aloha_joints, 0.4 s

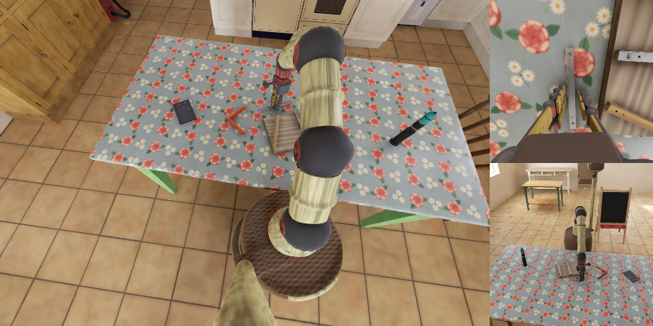R joints 19 37 27 71 0 45 70, 671 -226 781, 1 0 -100, -100 -1 -1, 26. Torso joints 155. Base. Camera 36 170 1623, 38 -13 -92, -31 -95 0
[0.339, 0.644, 0.471, 1.243, 0.005, 0.782, 1.219, 0.20, 0.155, 0.000, 0.000, 0.000]

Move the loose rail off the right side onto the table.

[0.340, 0.642, 0.470, 1.244, 0.004, 0.784, 1.218, 0.20, 0.155, 0.000, 0.000, 0.000]
